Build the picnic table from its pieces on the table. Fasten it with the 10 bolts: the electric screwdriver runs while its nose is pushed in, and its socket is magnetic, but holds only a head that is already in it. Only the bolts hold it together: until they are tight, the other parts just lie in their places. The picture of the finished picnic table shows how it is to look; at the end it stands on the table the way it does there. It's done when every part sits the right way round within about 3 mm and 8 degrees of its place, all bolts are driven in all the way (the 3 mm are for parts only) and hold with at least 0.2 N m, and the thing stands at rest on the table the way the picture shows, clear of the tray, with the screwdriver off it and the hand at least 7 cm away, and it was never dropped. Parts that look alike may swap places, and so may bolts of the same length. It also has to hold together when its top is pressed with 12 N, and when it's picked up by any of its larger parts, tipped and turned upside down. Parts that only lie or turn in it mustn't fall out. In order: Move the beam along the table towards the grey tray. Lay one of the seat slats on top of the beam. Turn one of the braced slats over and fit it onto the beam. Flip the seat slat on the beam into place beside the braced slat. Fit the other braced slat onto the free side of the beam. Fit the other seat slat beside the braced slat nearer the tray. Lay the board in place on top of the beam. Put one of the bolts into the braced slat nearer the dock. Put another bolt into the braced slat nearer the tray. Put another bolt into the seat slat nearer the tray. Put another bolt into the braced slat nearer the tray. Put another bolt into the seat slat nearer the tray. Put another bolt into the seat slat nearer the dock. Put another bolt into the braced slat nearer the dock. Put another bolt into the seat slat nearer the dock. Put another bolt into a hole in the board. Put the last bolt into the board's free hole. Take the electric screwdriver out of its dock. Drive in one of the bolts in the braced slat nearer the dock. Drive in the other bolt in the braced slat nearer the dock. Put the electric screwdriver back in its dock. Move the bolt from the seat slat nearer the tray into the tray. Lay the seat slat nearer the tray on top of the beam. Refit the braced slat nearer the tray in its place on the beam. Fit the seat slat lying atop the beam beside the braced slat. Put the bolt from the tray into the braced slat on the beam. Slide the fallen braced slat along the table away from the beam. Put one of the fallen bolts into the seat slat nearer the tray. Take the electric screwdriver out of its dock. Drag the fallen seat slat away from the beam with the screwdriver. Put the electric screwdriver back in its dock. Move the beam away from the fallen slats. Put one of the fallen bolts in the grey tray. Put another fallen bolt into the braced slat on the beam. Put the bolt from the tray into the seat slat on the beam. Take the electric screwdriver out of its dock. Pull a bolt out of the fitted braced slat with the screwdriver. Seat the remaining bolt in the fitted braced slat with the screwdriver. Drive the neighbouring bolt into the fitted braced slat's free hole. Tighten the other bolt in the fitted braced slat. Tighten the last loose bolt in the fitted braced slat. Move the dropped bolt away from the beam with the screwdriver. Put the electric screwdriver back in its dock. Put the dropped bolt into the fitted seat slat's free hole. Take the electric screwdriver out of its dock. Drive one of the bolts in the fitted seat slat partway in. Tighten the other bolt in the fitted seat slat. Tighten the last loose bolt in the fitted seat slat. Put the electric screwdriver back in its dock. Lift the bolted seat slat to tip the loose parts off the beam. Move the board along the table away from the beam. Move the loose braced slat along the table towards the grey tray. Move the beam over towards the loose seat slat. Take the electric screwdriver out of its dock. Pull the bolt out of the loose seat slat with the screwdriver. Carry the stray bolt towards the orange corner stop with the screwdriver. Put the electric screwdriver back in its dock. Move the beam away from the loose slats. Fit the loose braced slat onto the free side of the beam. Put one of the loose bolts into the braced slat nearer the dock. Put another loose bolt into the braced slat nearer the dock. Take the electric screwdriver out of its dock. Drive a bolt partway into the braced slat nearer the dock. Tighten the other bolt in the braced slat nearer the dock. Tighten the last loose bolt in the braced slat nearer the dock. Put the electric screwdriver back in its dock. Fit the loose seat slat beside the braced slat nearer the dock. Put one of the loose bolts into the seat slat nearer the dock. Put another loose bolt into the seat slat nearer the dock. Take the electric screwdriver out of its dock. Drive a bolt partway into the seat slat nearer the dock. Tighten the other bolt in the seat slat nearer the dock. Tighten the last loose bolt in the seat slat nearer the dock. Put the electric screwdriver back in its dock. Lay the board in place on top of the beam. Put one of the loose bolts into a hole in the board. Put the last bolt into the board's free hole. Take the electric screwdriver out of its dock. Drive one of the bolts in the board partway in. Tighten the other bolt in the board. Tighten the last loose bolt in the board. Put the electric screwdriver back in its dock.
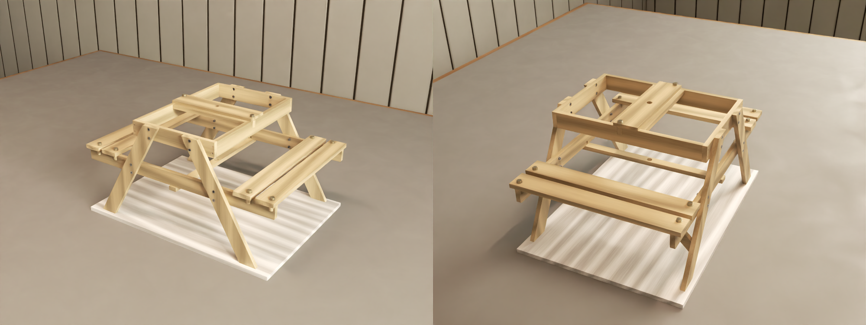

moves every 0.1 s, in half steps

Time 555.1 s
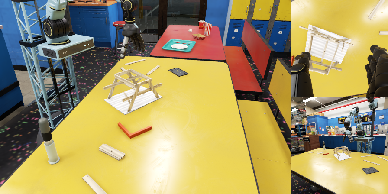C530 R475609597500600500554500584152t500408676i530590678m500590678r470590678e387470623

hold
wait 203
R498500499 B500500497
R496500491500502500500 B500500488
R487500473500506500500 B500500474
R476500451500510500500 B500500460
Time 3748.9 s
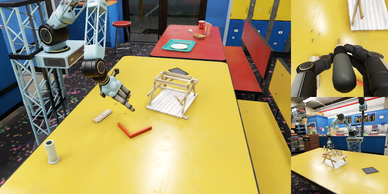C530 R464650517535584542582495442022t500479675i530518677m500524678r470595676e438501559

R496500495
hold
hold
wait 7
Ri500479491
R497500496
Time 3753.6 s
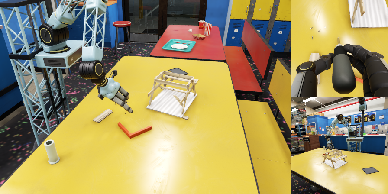C530 R462651514535584542582495442022t500478675i530518677m500523678r470595676e438502557

R496500495
R497500496
hold
hold
R500498500
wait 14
Rt500524489
hold
Rm500483493
Ri500481493
hold
hold
hold
hold
hold
hold
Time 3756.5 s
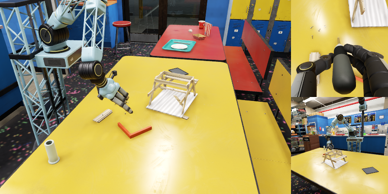C530 R461651514535584542582495442022t500478675i530518677m500523678r470595676e437502556

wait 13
R498500499
R497500496
R497500496e507506504
hold
hold
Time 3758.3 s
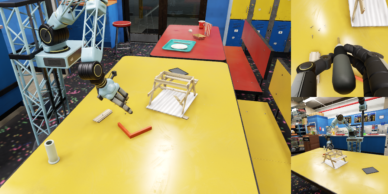C530 R461651513535584542582495442022t500478675i530518677m500523678r470595676e438503556

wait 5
Ri500482493
hold
R498500499
R497502496
hold
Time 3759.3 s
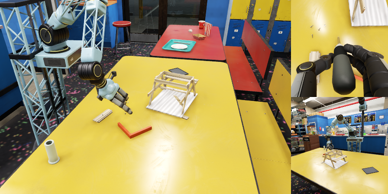C530 R461652513535584542582494442022t500478675i530518676m500523678r470595676e438503556

Ri500482494
hold
hold
hold
hold
hold
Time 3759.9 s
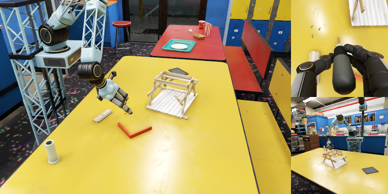C530 R461652513535584542582494442022t500478675i530518676m500523678r470595676e438504556

hold
hold
R498500499
R497502496
R498502495
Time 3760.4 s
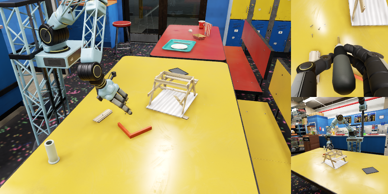C530 R460652512535584542581494442022t500478675i530518676m500523678r470595676e438504555

hold
hold
Rt500524489m500482493
hold
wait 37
R498496499
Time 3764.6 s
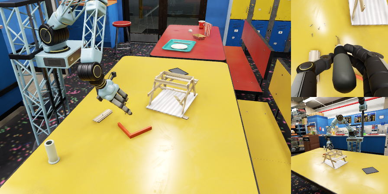C530 R460652512535584542582494442022t500479675i530519677m500524678r470595676e438504555

R498494499
R498488499
R500482500
R502472501
R502464501
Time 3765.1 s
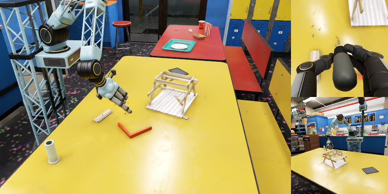C530 R460649512535584541582495442022t500479675i530519677m500524678r470595676e437501557

R500462500
R499466502
R500474500
R498484499
R498492499
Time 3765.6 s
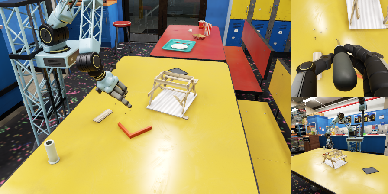C530 R460641512535584541582494442022t500479675i530519677m500524678r470595676e434497560

hold
hold
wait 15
R500496500
R500488500
R499478497
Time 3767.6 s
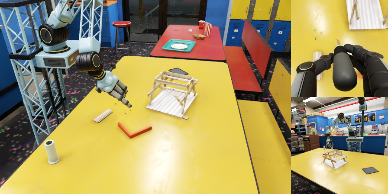C530 R460640512535584541582495442022t500479675i530519677m500524678r470595676e433496560

R491464491499502502500e490484515
R483456482499504502500
R471456469495506504500
R459460453494508508500
R450470441493510510500
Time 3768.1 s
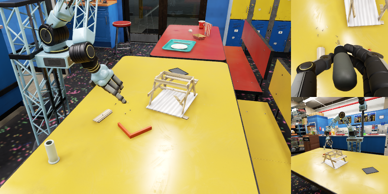C530 R455631506534586538580495440022t500479675i530519677m500524678r470595676e429491563

R443476433490510510500e491498491
R438478428490510510500
R438478428490512510500
R438478430489512512500
R439476431489512512500e498502492
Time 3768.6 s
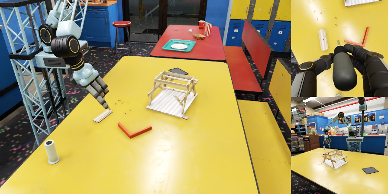C530 R439625488529592527573497432022t500479675i530519677m500524678r470595676e426490559

R440474434489512512500i500481492
R441474432490512510500
R439474431488512510500e500508484
R439476431489512512500
R443478433489512512500
